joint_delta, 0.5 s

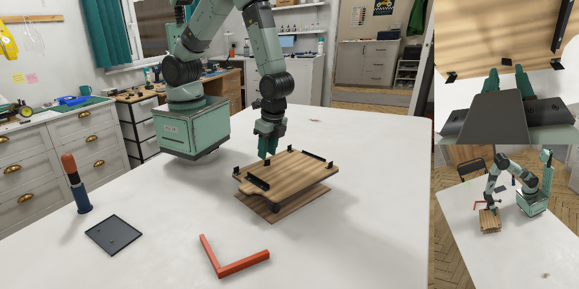R joints 2 39 -6 120 11 31 0, 368 -71 131, -16 5 -99, -30 -95 0, 32. Camera 717 -763 517, -57 71 -41, 80 59 -8

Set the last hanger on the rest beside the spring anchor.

R482490485564580365596500
